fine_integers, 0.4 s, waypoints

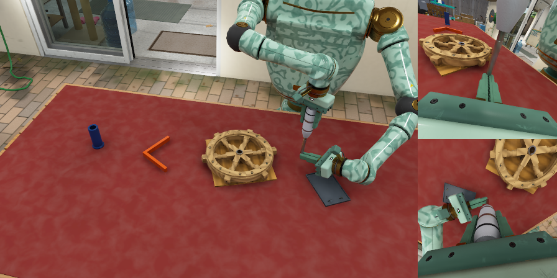R 446 82 216, 1 0 -100, -34 -94 0, 37. L 450 93 57, -30 -92 -26, -95 31 1, 2. Base. Camera 1419 131 985, -67 -29 -68, -39 92 -1
44577,8238,21619,-30904,5456,-118,3675,44995,9339,5736,11394,-15566,8638,156,0,0,0

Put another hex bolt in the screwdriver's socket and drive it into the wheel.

44647,8251,21628,-30870,5449,-153,2698,44985,9297,5590,11409,-15598,8623,1556,-1,35,-5
